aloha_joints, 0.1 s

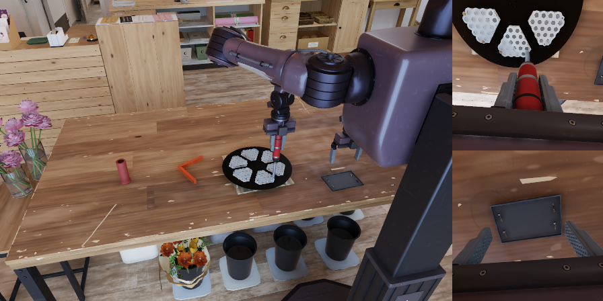R joints 57 33 -89 91 -72 -28 -36, 406 -119 865, 0 0 -100, 0 -100 0, 104. L joints 96 39 -124 107 -60 -5 -24, 422 179 957, 0 1 -100, 1 -100 -1, 29. Torso joints 874. Base. Camera -520 563 1644, 80 -16 -58, -20 -98 -1
[1.672, 0.675, -2.168, 1.869, -1.039, -0.081, -0.415, 0.27, 0.992, 0.577, -1.559, 1.596, -1.251, -0.489, -0.633, 0.94, 0.874, 0.000, 0.000, 0.000]

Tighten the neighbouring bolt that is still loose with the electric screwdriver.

[1.674, 0.680, -2.158, 1.877, -1.050, -0.079, -0.375, 0.00, 0.992, 0.578, -1.558, 1.597, -1.252, -0.489, -0.632, 0.94, 0.874, 0.000, 0.000, 0.000]
